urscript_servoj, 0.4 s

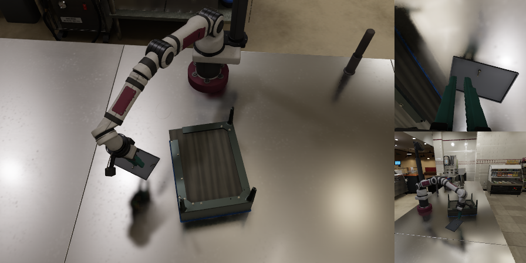R joints 28 67 45 -23 98 136, 460 -208 69, -14 21 -97, -28 -95 -17, 13. Camera 981 36 1108, -54 -5 -84, -8 100 0
servoj([0.4839, 1.1705, 0.7780, -0.3964, 1.7105, 2.3735])
rq_move(214)

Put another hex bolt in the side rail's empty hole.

servoj([0.4864, 1.2485, 0.7082, -0.5080, 1.6758, 2.5648])
